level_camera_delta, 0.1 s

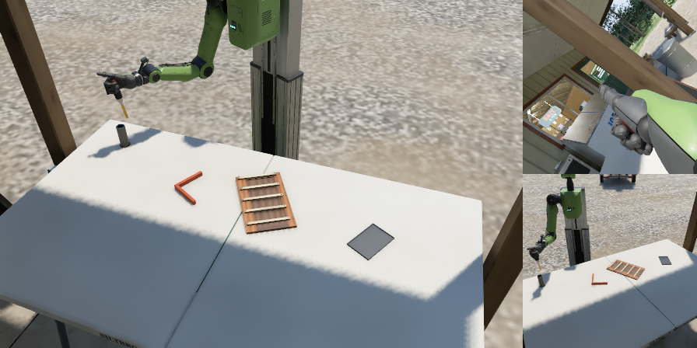R -625 888 1567, -18 0 -98, -98 0 18, 0, tips 66 95 80, 22 40 71, 5 36 66, -12 36 68. Base. Camera 1197, -1 65 76, 100 1 0

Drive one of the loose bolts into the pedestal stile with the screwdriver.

R501500500501500500500t499501500i500501495m500502495r500501495 B500500500
